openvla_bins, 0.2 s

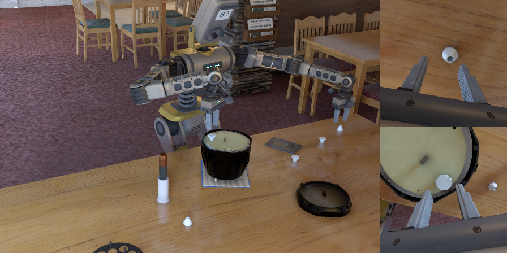R 89 -8 1775, -2 90 44, -56 35 -75, 39. L 765 -36 2243, -4 91 41, 90 -14 40, 50. Base. Camera 991, 2 -90 -44

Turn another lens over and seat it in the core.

128 128 128 128 128 128 89 133 132 134 132 127 126 115 128 128 128
